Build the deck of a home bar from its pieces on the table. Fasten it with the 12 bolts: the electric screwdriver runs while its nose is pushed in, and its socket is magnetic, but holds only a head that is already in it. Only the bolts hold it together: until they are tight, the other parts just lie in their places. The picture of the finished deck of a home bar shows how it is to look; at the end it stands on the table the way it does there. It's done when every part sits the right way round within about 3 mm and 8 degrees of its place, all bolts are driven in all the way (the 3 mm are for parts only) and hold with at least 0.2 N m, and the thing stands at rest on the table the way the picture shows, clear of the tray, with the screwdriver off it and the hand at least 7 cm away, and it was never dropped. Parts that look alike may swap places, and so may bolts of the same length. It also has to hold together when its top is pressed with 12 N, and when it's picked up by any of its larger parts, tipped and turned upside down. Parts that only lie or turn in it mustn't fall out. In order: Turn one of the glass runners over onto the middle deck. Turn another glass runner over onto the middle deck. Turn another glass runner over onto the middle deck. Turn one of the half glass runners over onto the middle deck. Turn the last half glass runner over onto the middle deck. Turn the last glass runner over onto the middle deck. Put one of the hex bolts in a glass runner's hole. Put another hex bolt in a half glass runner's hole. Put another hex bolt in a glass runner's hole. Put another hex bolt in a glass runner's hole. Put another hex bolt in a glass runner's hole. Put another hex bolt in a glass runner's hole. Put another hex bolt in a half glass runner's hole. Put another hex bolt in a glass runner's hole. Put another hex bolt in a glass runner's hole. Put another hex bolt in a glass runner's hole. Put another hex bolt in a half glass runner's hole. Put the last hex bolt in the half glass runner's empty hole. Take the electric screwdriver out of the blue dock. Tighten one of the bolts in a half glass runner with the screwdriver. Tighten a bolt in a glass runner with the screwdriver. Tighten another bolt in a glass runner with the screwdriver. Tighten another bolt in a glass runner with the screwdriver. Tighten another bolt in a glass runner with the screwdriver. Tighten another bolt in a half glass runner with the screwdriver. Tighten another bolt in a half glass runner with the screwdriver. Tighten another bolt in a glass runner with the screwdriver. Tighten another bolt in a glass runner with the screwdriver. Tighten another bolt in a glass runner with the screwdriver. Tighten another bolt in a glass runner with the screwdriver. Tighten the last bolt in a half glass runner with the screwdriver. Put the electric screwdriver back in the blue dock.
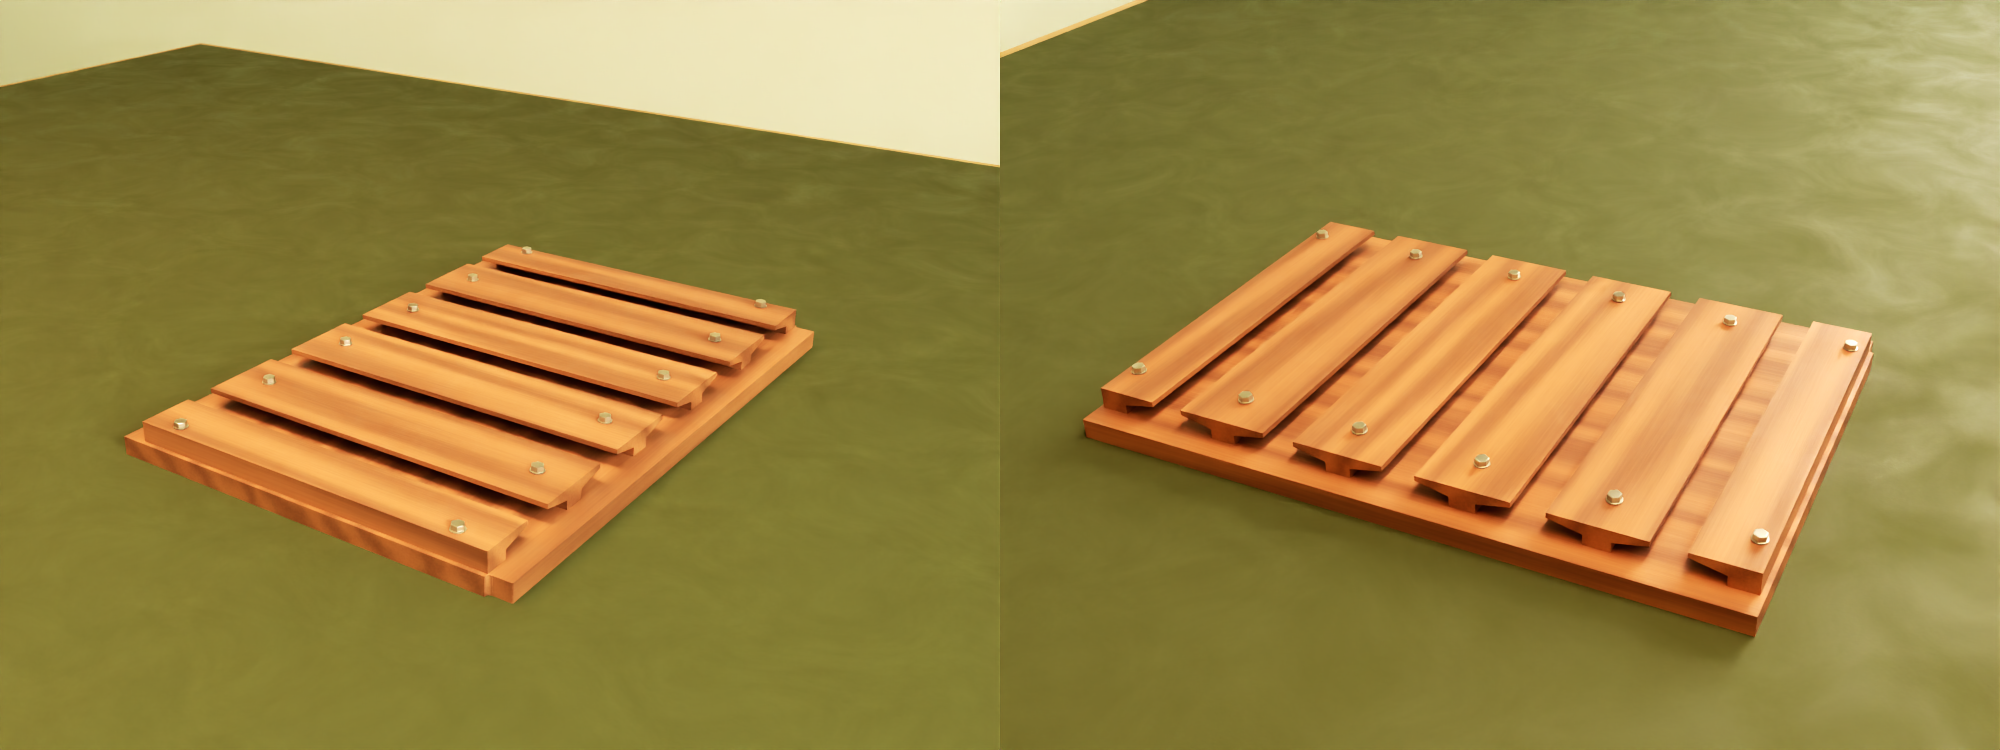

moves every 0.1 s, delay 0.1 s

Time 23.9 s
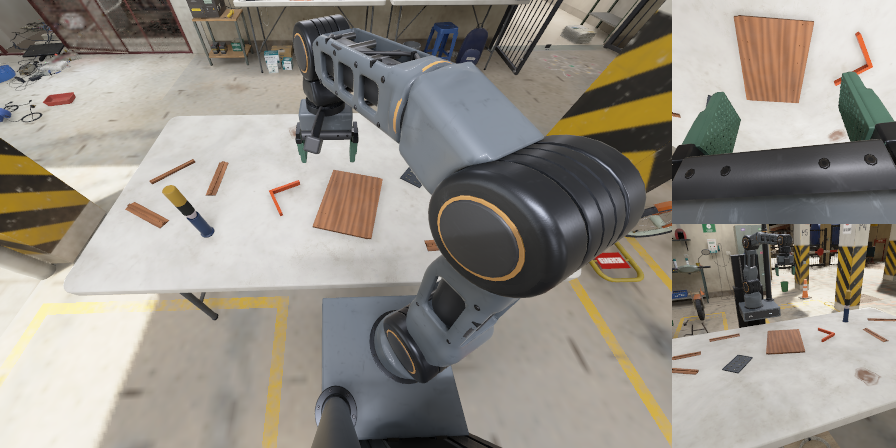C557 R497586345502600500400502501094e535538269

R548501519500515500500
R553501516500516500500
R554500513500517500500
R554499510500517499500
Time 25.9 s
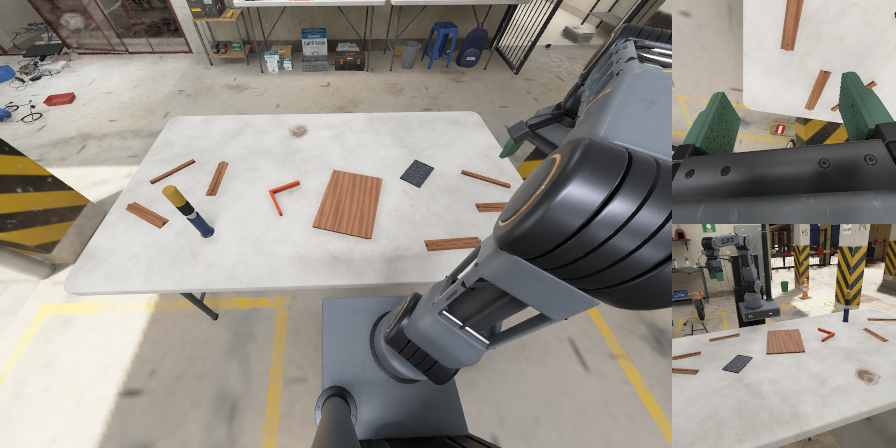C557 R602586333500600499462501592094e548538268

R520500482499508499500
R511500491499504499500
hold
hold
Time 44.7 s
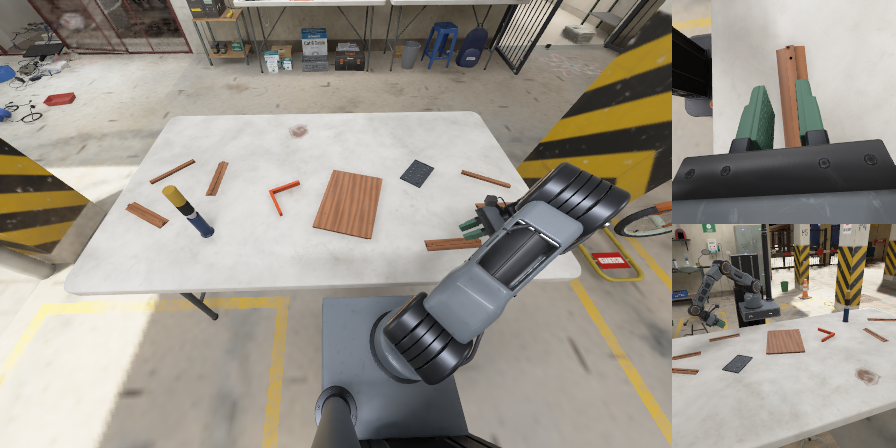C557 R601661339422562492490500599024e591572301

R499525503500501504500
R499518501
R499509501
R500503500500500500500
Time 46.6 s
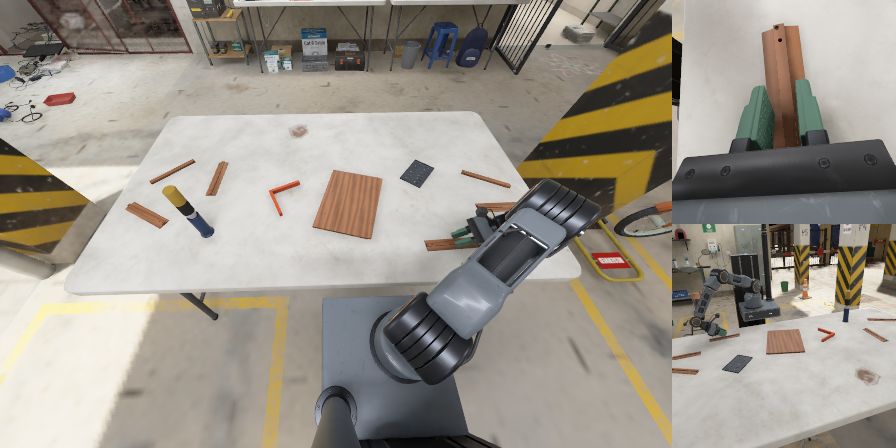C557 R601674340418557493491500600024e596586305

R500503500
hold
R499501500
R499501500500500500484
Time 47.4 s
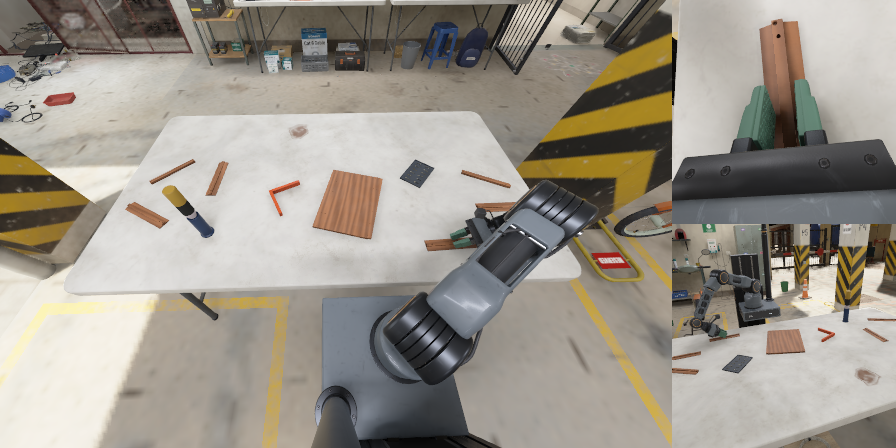C557 R601675340418557493491500600017e596587305

hold
hold
R500500500500500500496
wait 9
R498493500500500499500
R496481501500501497500
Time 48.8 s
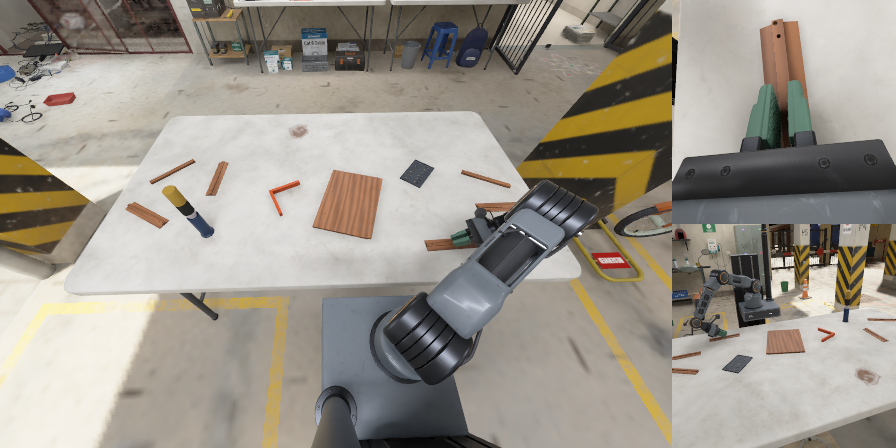C557 R601675340419557493491500600011e596586305

R490472504499501493500
R482469507499501487500
R476472510499502483500
R475477510499502481500
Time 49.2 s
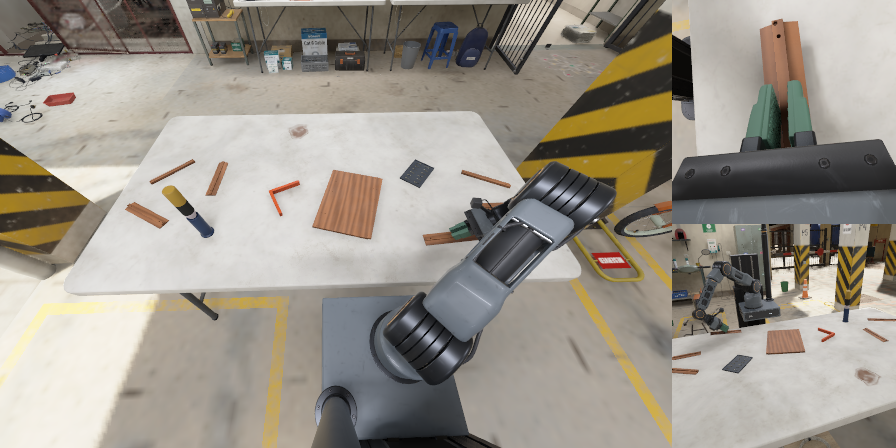C557 R596664342427568493493502600011e590574303

R477482510499502481500
R477484511500502482500
R476485510500502482500
R476486510499502481500
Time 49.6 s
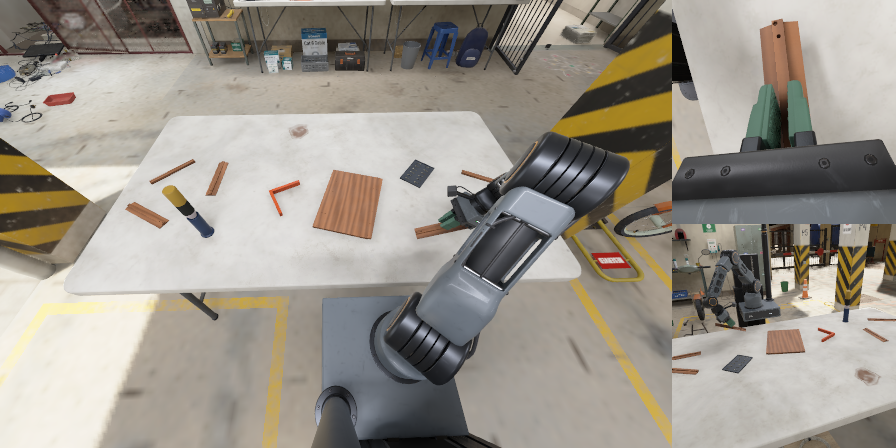C557 R586656347448585495496504600011e575558300

R477487510499502481500
R476488510499502481500
R476490508499502482500
R477492508499502482500
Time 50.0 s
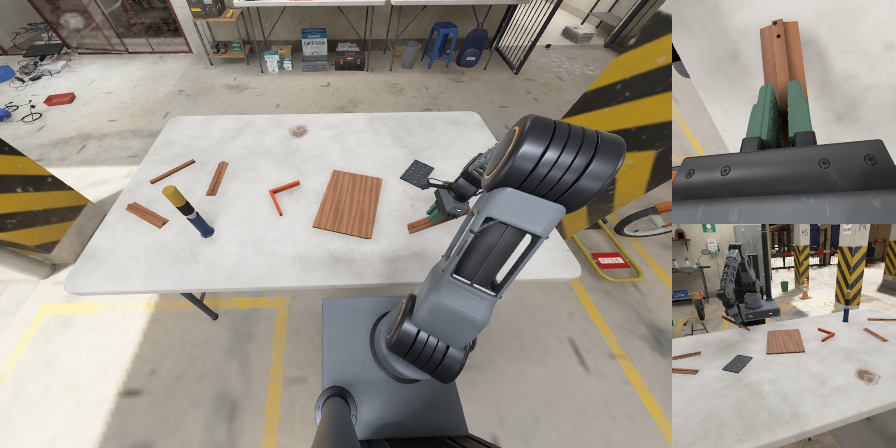C557 R576651351473596495501506600011e561549296

R477493509499502482500
R477494510500503481500
R477496510500503481500
R477497509499502482500
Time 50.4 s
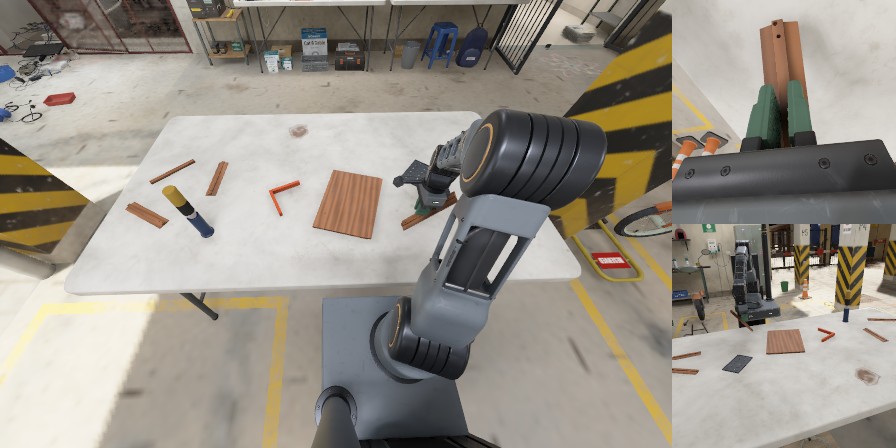C557 R567649354500600495505505600011e551546293

R477498509499502482500
R478499509499502481500
R478501510499503481500
R479503511499503482500
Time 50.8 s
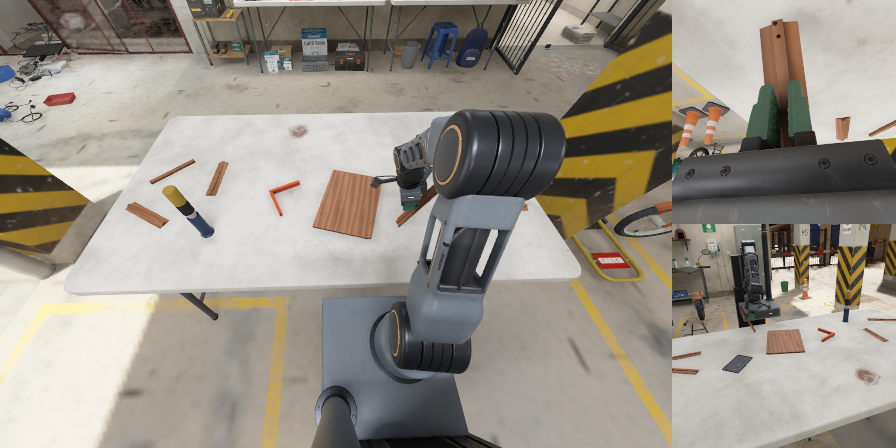C557 R559648358523597494509504600011e543546295

R479506510500502482500
R480509509500502482500
R482513508500502484500
R488515505500501490500
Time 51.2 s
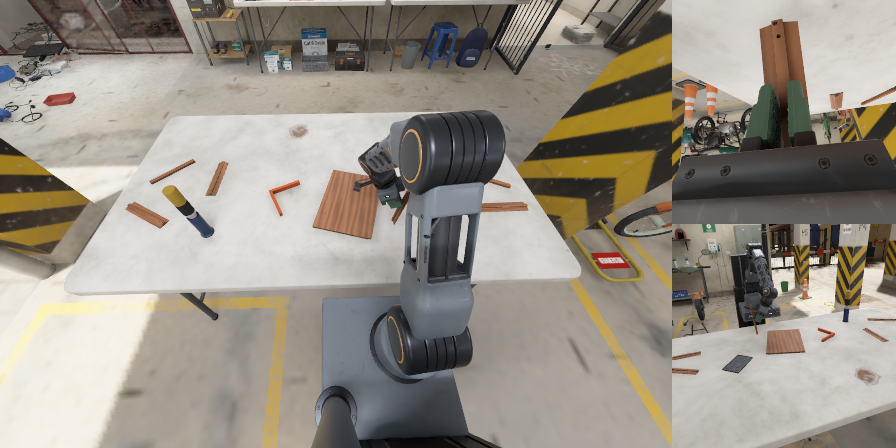C557 R549651362551586492513501599011e535550303

R494514502500500495500
R498511500
R500508500
hold
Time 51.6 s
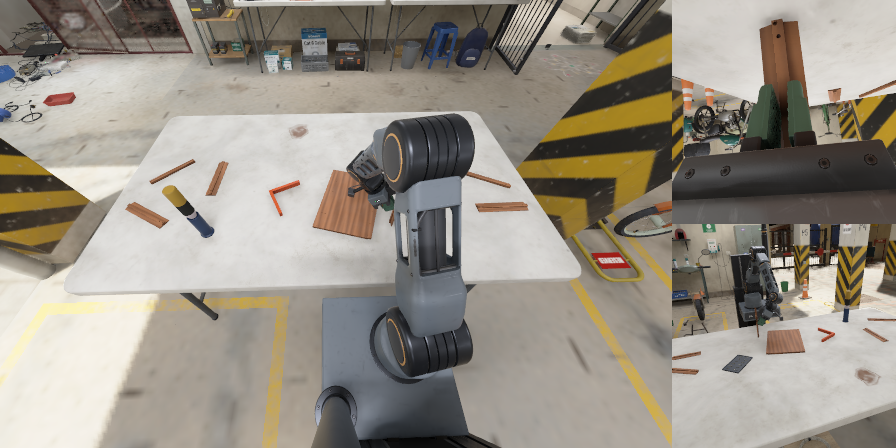C557 R546656363557582492514500599011e530555308

hold
hold
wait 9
R500501500
R499502499
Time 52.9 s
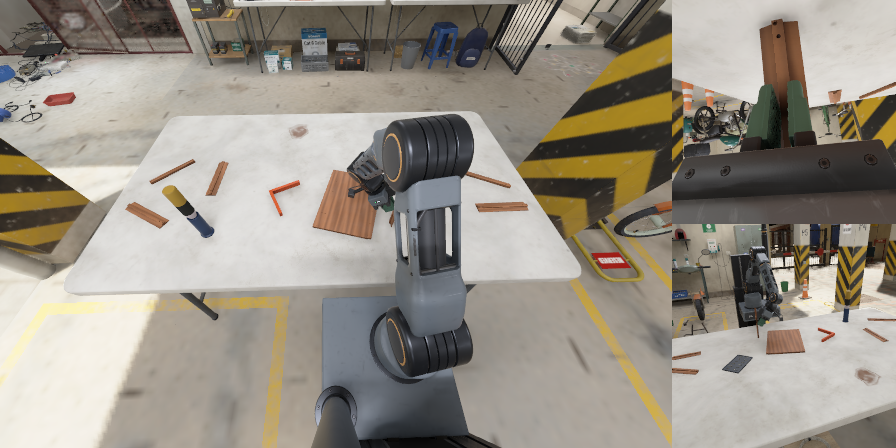C557 R547657363557582492514500599011e530555308

R499503499
R500502500
R501502500
R501502500
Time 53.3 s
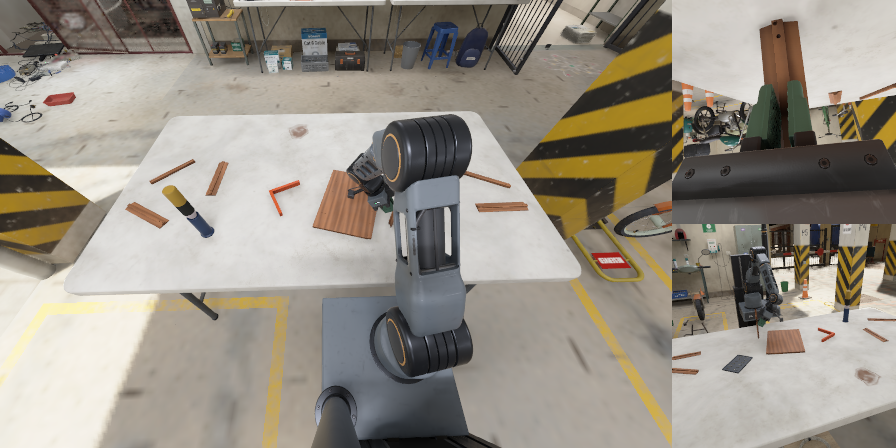C557 R546658363557582492514500599011e530556309

R500502500
R500500500
hold
hold
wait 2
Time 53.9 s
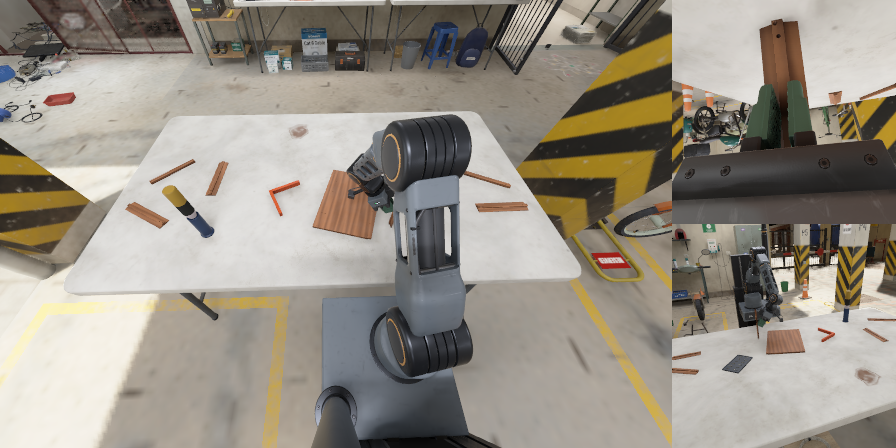C557 R546658363557582492514500599011e530556309

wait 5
R500500500500500500540
R500500500500500500540
R500500500500500500540
R500500500500500500540
R500500500500500500540
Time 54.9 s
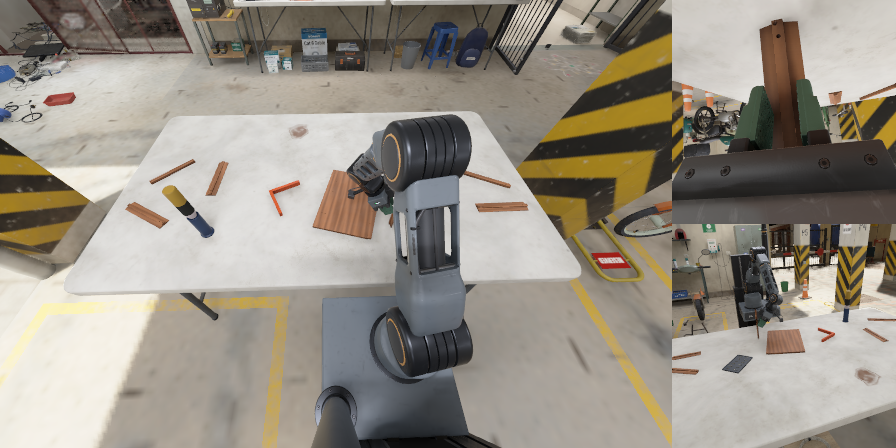C557 R546658363557582492514500599030e530556309

R500500500500500500536
hold
hold
hold
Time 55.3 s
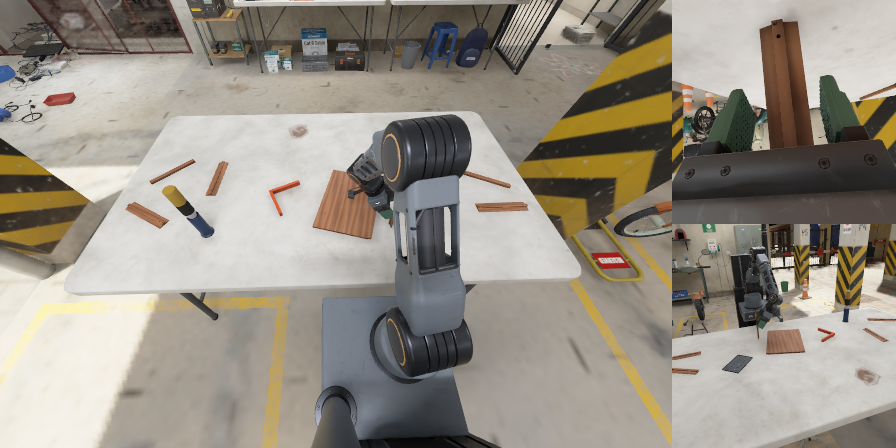C557 R546658363557582492514500599061e530556309

hold
R500499500
R499490500500500501500
R497477500500500502500
R496468501501500508500
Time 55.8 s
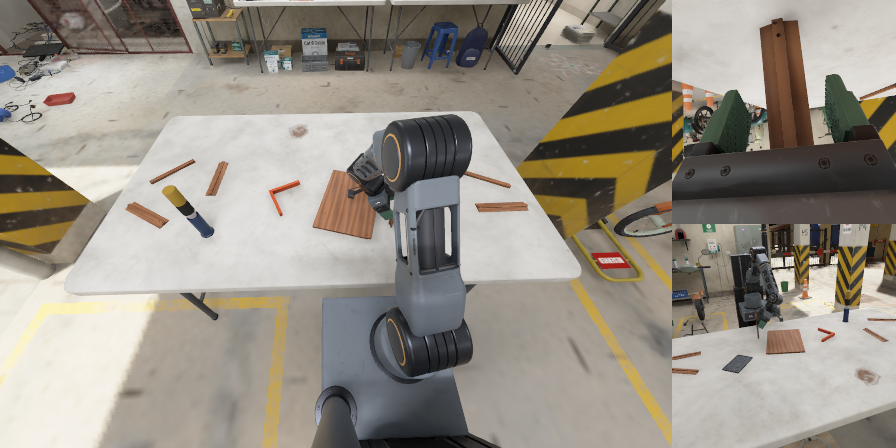C557 R546657363556582492514500599070e530555308

R496469502502500514500
R498473501503500518500
R499479500503500519500
R501484500502500519500
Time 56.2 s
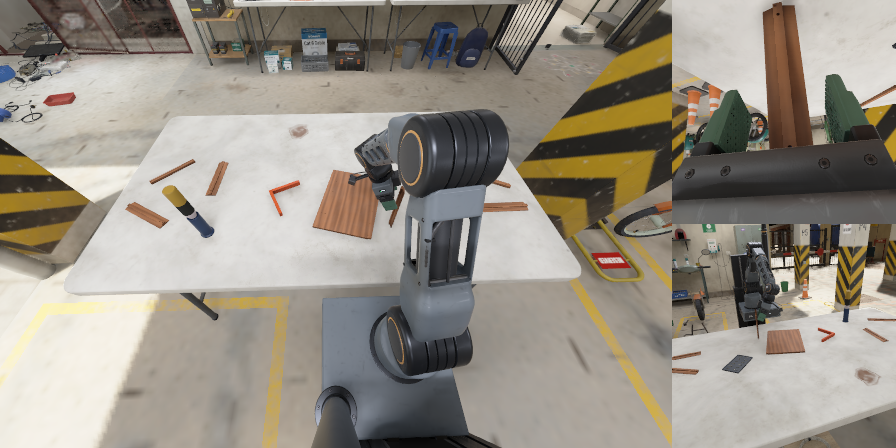C557 R545644363541591494514500599070e534548299

R502488500502500519500
R503492500503500519500
R503495500503500519500
R504498500503500519500
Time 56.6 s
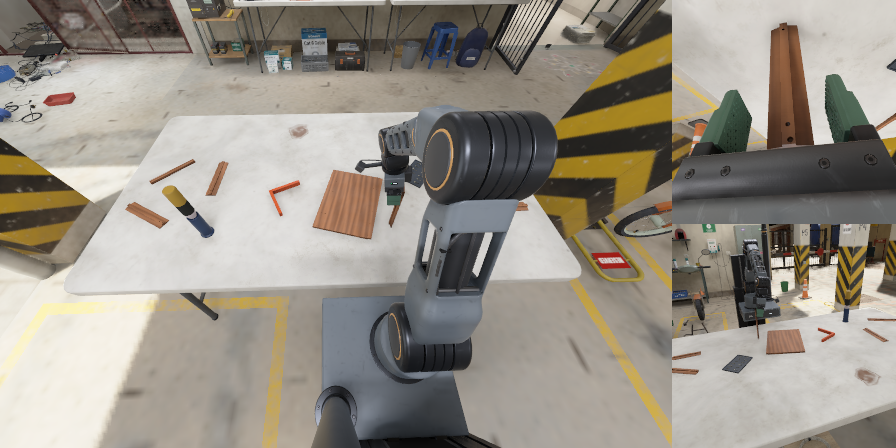C557 R545639363515599497513501599070e540544293

R505500499503500519500
R505501499503500519500
R503502500503500519500
R501504500502500519500
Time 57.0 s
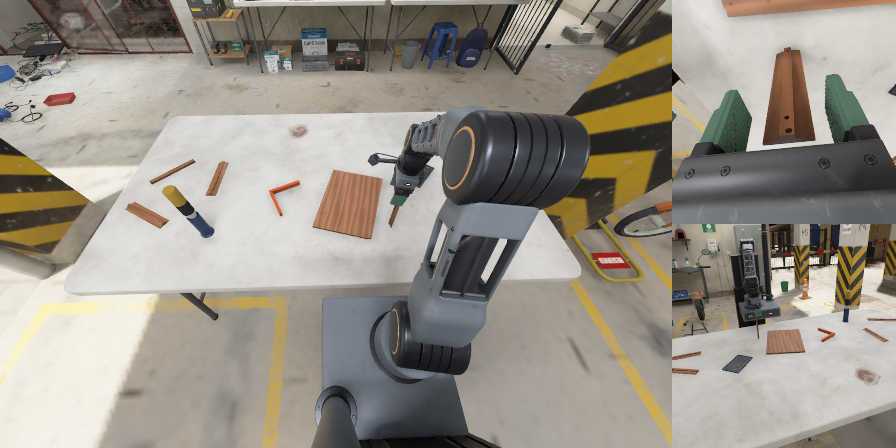C557 R547639363487599501513501599070e545544291

R501505499502500519500
R501505500503500519500
R501506500503500519500
R501507500503500519500
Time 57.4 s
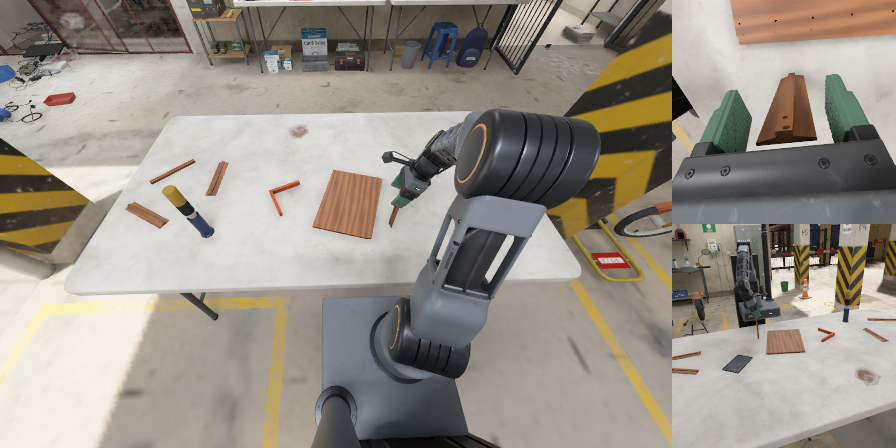C557 R547641363460592504513501599070e550545293

R502507500503500519500
R502507500503500519500
R502508500503500519500
R502509500503500519500
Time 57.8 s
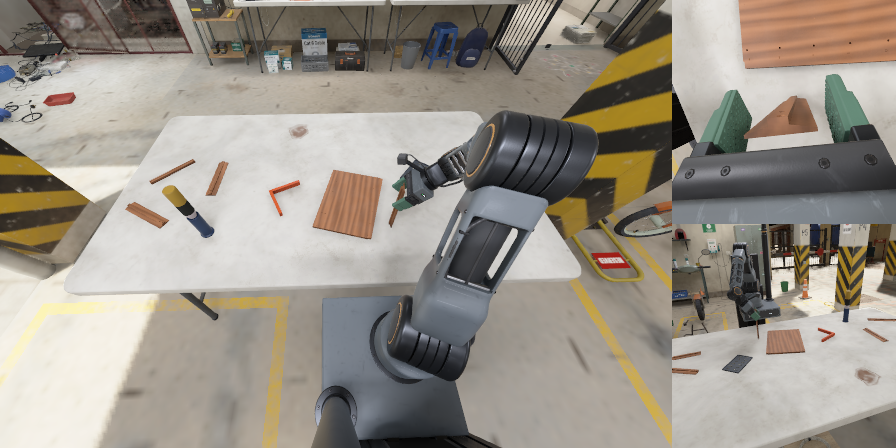C557 R548643363437577508513500599070e556550299

R502510500503500519500
R502511500503500519500
R502511500503500519500
R503511500503500519500
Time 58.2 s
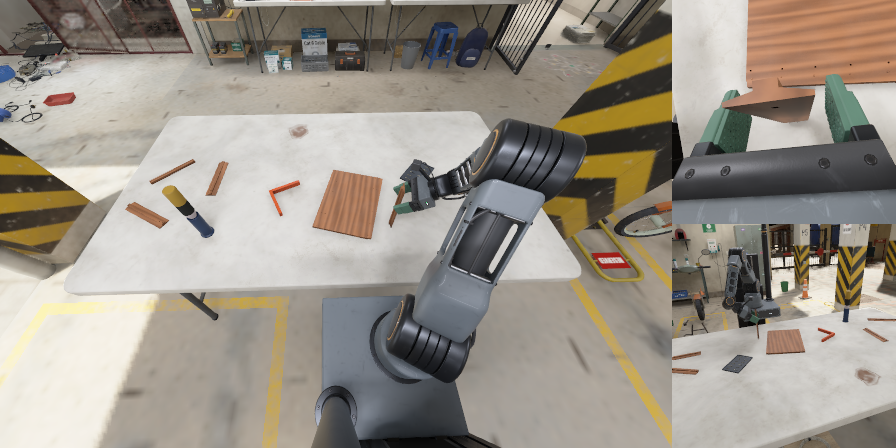C557 R548647363420559511513500599070e564557306

R503512500502500519489
R503512499502500519500
R503511499503500518500
R504509500503500516500
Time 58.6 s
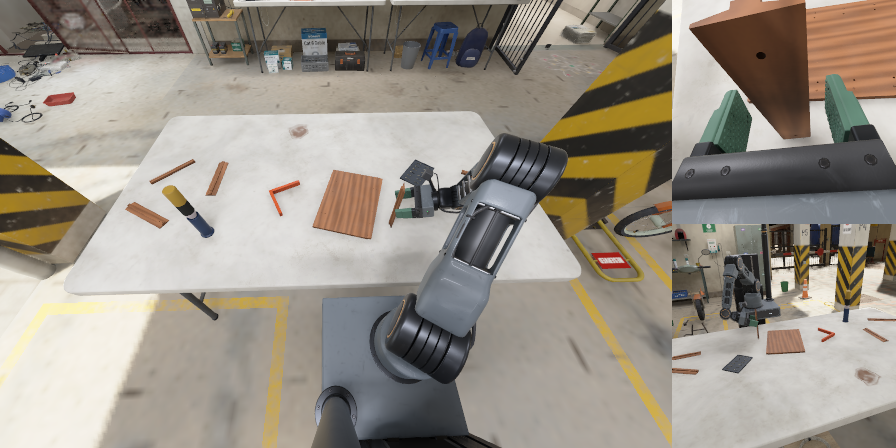C557 R549652363406532512513500599070e572568313

R503507500502500513500
R502505500501500508500
R501502500500500503500
R500500499500500501500
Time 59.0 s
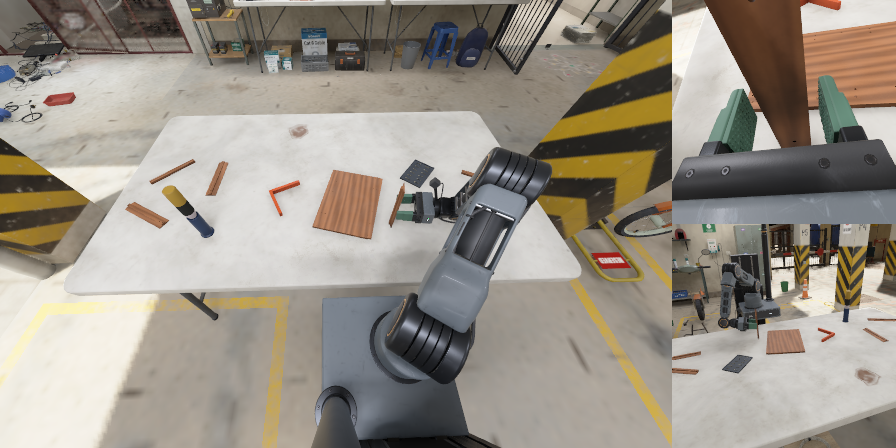C557 R551655363402513513513500599059e576577317

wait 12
R500500500500500500476
hold
hold
hold
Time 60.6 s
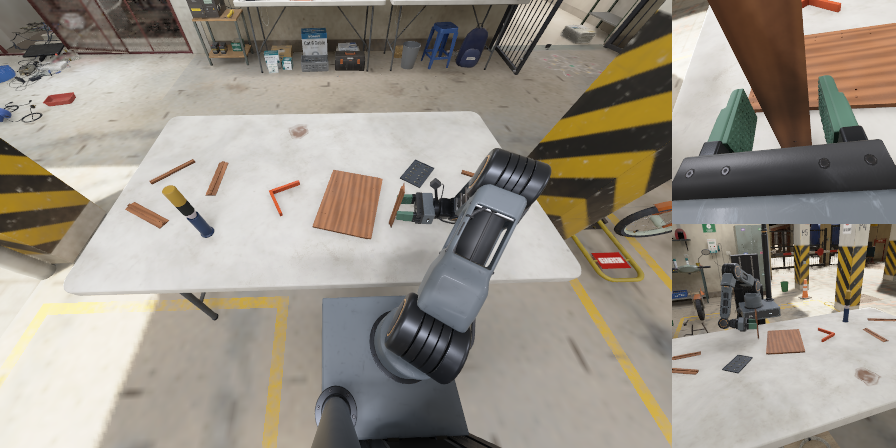C557 R551655363402512513513500599059e577578317

hold
hold
hold
hold
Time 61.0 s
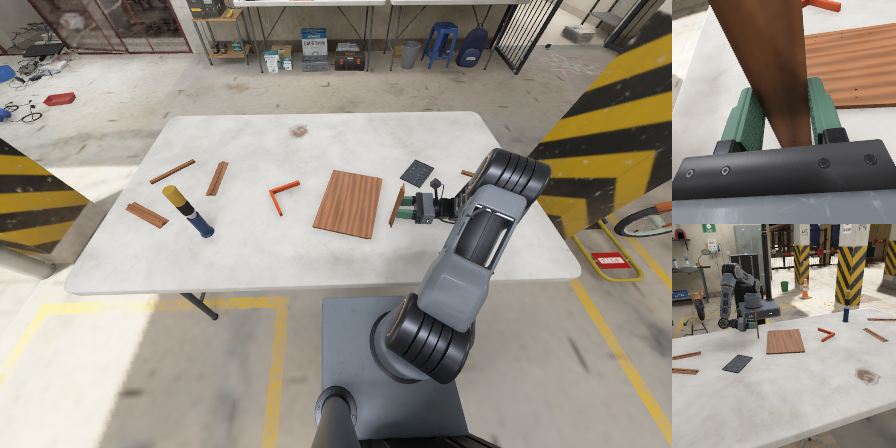C557 R551655363402512513513500599042e577578317

R499498501500500499492
R495490502499500496500
R491484504498500491500
R487487506497501486500
R484494507497501483500
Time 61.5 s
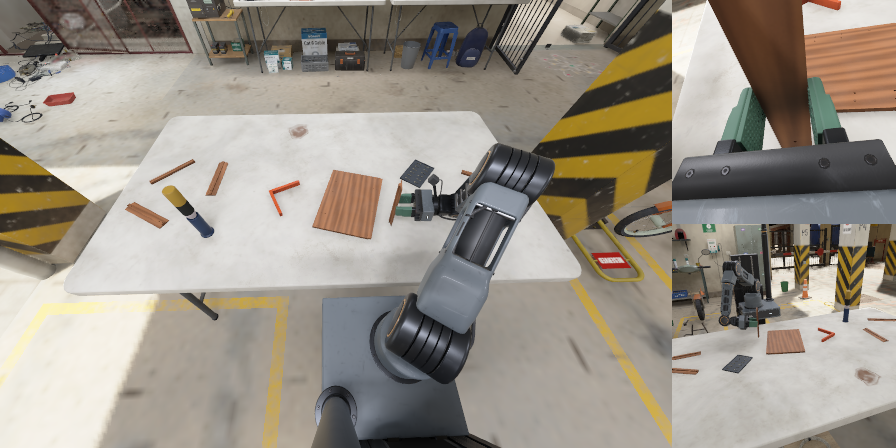C557 R549652363403519513513500599042e574573315

R483498508496501481500
R483500508496501481500
R483502508496501481500
R483503508496501481500
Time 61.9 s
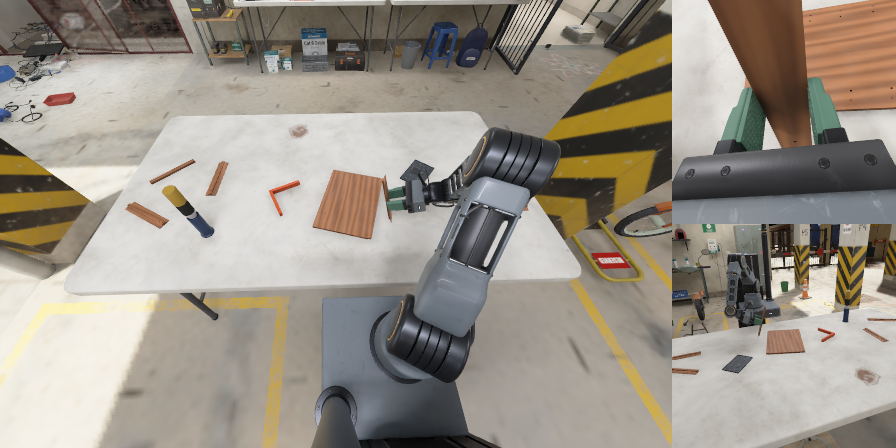C557 R543650366409541513515502599042e565563312

R483504508496501480500
R483504508497501481500
R483505508497502481500
R483506508496502481500
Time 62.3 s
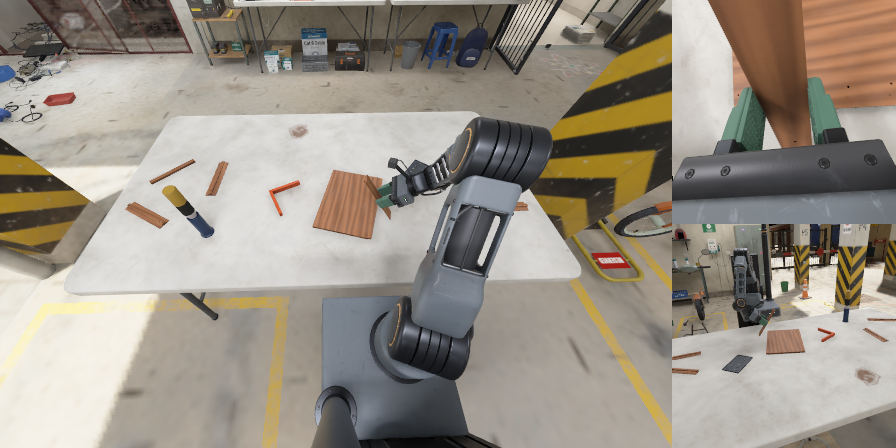C557 R536652369425565511516503599042e555557309

R482507508496501481500
R482507509496501481500
R482508508496501481500
R483509508497501481500
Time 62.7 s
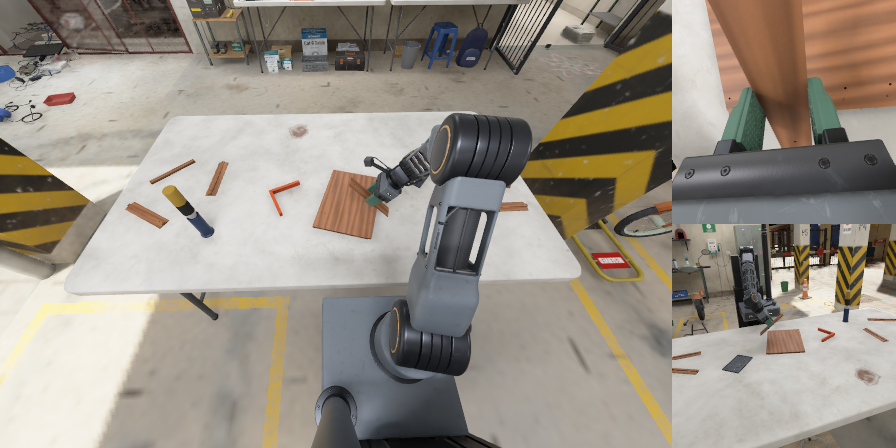C557 R528655373448585508519503598042e546554308

R483510508497501481500
R483510508496501481500
R482511508496501481500
R483513508496502481500
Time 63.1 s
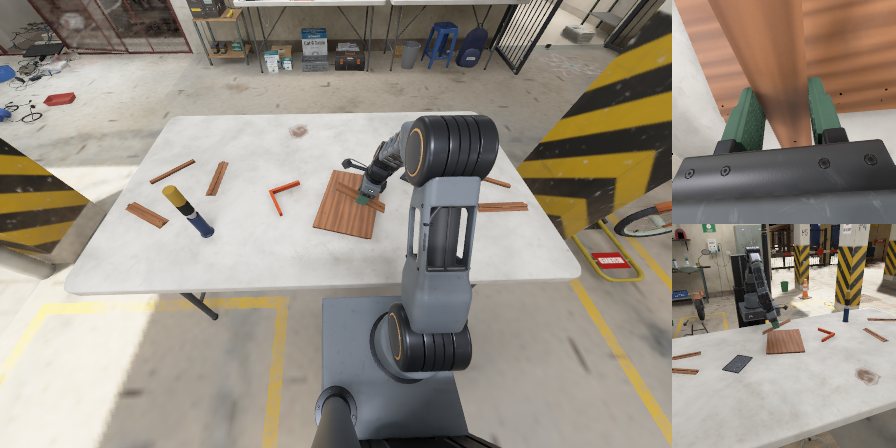C557 R521659377474597503521502598042e538556310

R483515508496502481500
R484517508496501482500
R486520508497501485500
R490522506498501489500
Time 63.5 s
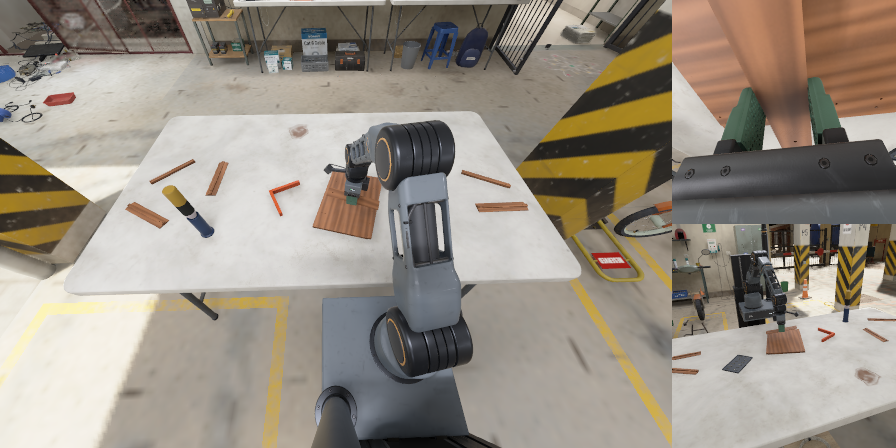C557 R514665380501600498523501597042e528563316

R495519503
R498513500500500498500
R500506499
hold
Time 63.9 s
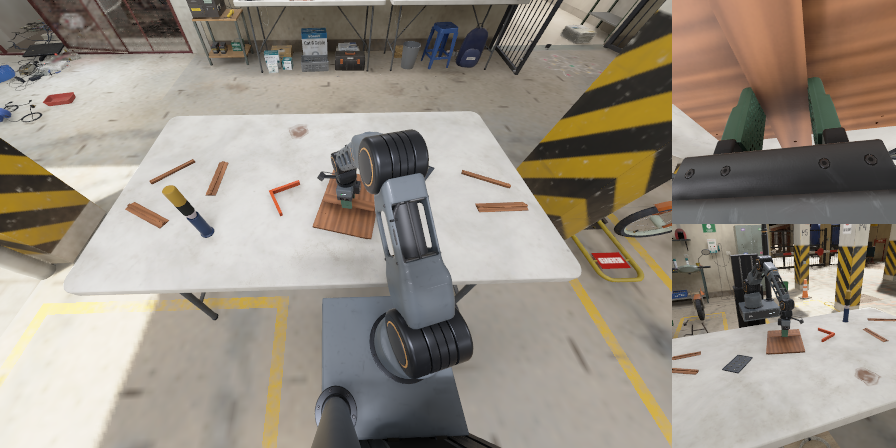C557 R511673382512599497524501597042e523569320

hold
hold
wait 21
R500502500
R501504500
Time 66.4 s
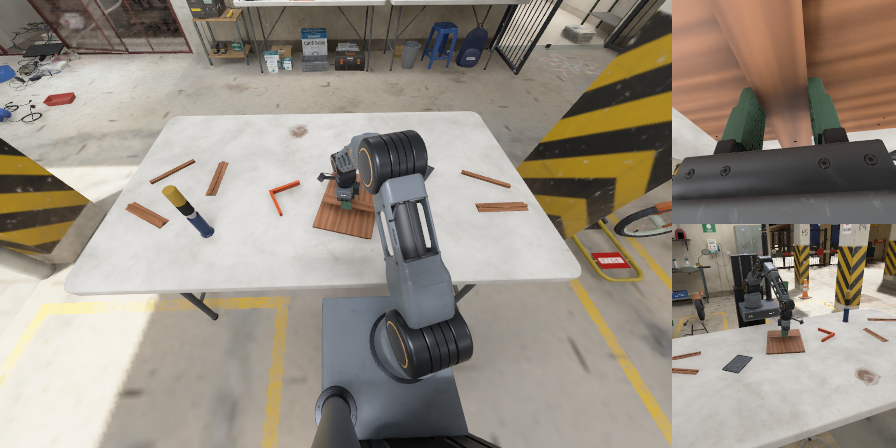C557 R511673382512599497524500597042e523570320

R501504500
R500503500
hold
R500501500
